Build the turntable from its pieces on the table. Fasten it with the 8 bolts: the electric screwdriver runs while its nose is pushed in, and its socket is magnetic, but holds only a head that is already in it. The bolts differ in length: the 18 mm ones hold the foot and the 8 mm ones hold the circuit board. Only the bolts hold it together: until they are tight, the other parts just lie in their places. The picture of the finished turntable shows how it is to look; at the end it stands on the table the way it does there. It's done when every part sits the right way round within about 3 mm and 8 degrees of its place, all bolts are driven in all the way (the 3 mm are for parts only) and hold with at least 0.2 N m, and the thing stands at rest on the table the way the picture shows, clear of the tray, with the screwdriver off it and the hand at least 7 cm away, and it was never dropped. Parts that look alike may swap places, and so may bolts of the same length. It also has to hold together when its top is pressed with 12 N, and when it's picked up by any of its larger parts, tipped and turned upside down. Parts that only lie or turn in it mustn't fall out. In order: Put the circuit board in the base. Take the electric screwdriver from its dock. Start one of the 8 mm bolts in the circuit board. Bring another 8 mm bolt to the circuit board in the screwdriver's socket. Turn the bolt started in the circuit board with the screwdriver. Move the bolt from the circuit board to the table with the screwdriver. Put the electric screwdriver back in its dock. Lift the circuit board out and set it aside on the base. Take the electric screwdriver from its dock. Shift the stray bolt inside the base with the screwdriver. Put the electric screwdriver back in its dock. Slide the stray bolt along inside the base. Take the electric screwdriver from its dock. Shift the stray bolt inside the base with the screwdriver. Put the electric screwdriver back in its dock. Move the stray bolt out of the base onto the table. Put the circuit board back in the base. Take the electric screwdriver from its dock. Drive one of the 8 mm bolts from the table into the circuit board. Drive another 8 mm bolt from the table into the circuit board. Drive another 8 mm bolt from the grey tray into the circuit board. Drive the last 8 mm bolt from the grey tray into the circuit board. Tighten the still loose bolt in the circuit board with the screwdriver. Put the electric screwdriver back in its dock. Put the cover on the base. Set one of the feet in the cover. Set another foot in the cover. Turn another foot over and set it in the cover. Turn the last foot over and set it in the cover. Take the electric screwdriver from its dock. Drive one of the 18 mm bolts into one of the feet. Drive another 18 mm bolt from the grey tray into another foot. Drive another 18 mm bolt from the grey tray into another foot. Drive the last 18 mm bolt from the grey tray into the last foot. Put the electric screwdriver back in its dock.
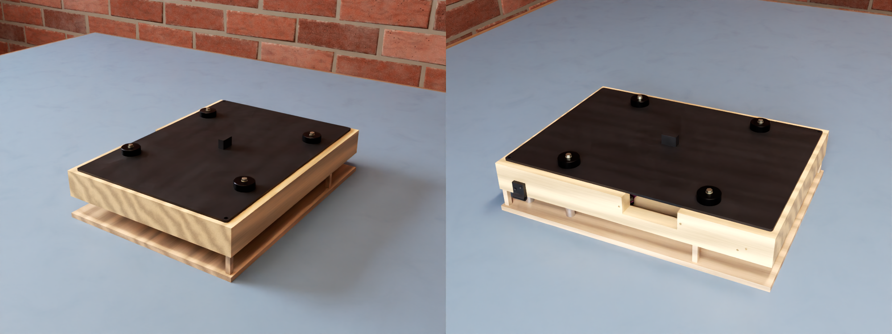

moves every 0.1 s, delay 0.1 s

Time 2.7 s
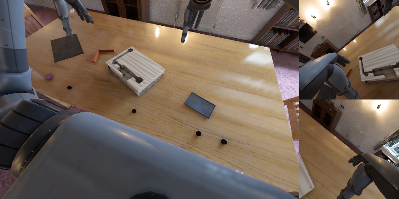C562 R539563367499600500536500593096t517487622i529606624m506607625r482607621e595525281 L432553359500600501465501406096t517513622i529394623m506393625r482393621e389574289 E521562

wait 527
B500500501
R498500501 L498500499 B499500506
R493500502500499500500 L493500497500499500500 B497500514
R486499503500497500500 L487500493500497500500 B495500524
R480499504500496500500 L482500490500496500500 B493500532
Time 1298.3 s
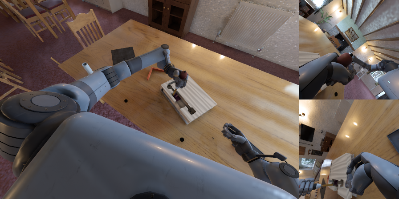C562 R594631280426499567554557562000t518539607i524550609m506543572r487541564e585578158 L538603322485496401401499515000t538441605i524463570m506464569r487467563e453587321 E521562

Li497492487m504489491r503489490
Li497492486m504489490r503489490
Li497492486m504489490r503489490
Li497492487m504489490r503489490
Li497492487m504489490r503489490
Li497492487m504489490r503489490
Li497492487m504489490r503489490
Li497492487m504489491r503489490
Li497492487m504489491r503489490
Li497492487m504489491r503489490
Li497492486m504489490r503489490
Li497492486m504489490r503489490
Li497492487m504489490r503489490
Li497492487m504489490r503489490
Li497492487m504489490r503489490
Li497492487m504489490r503489490
Li497492487m504489491r503489490
Li497492487m504489491r503489490
Li497492486m504489491r503489490
Li497492486m504489490r503489490
Li497492487m504489490r503489490
Li497492487m504489490r503489490
Li497492487m504489490r503489490
Li497492487m504489490r503489490
Li497492487m504489490r503489490
Li497492487m504489491r503489490
Li497492487m504489491r503489490
Li497492486m504489491r503489490
Li497492486m504489490r503489490
Li497492487m504489490r503489490
Li497492487m504489490r503489490
Li497492487m504489490r503489490
Li497492487m504489490r503489490
Li497492487m504489490r503489490
Li497492487m504489491r503489490
Li497492487m504489491r503489490
Li497492486m504489491r503489490
Li497492486m504489490r503489490
Li497492487m504489490r503489490
Li497492487m504489490r503489490
Li497492487m504489490r503489490
Li497492487m504489490r503489490
Li497492487m504489490r503489490
Li497492487m504489491r503489490
Li497492486m504489491r503489490
Li497492486m504489491r503489490
Li497492487m504489490r503489490
Li497492487m504489490r503489490
Li497492487m504489490r503489490
Li497492487m504489490r503489490
Li497492487m504489490r503489490
Li497492486m504489490r503489490
Li497492486m504489490r503489490
Li497492487m504489491r503489490
Li497492487m504489491r503489490
Li497492487m504489491r503489490
Li497492487m504489490r503489490
Li497492486m504489490r503489490
Li497492486m504489490r503489490
Li497492487m504489490r503489490
Li497492487m504489490r503489490
Li497492487m504489491r503489490
Li497492487m504489491r503489490
Li497492487m504489491r503489490
Li497492487m504489490r503489490
Li497492486m504489490r503489490
Li497492486m504489490r503489490
Li497492487m504489490r503489490
Li497492487m504489490r503489490
Li497492487m504489490r503489490
Li497492487m504489491r503489490
Li497492487m504489491r503489490
Li497492487m504489491r503489490
Li497492486m504489490r503489490
Li497492486m504489490r503489490
Li497492487m504489490r503489490
Li497492487m504489490r503489491
Li497492487m504489490r503489491
Li497492487m504489490r503489490
Li497492487m504489490r503489490
Li497492487m504489490r503489490
Li497492487m504489491r503489490
Li497492487m504489491r503489490
Li497492486m504489490r503489490
Li497492486m504489490r503489490
Li497492487m504489490r503489490
Li497492487m504489490r503489490
Li497492487m504489490r503489490
Li497492487m504489490r503489490
Li497492487m504489491r503489490
Li497492487m504489491r503489490
Li497492487m504489491r503489490
Li497492486m504489490r503489490
Li497492486m504489490r503489490
Li497492487m504489490r503489490
L499500500i497492487m504489490r503489490
L497502500501500499500i497492487m504489490r503489490
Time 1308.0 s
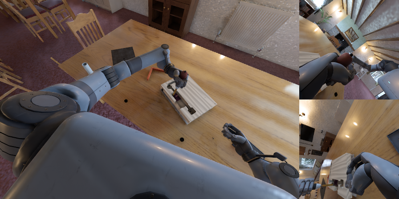C562 R594631280426499567554557562000t518539607i524550609m506543572r487541564e585578158 L538603322485496401401499515000t538441605i524463570m506464569r487467563e453587321 E521562

L495503501i497492487m504489490r503489490
L493504501502500499500i497492487m504489490r503489490
L493503501i497492487m504489491r503489490
L495502501i497492487m504489491r503489490
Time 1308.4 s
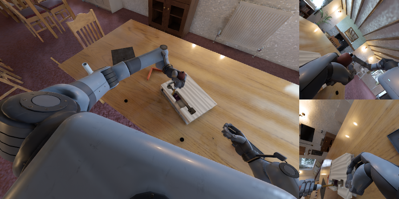C562 R594631280426499567554557562000t518539607i524550609m506543572r487541564e585578158 L536605323485498401401500515000t538441605i524463570m506464569r487467563e451587321 E521562

Li497492487m504489491r503489490
L499500500i497492486m504489490r503489490
Li497492486m504489490r503489490
Li497492487m504489490r503489490
Li497492487m504489490r503489490
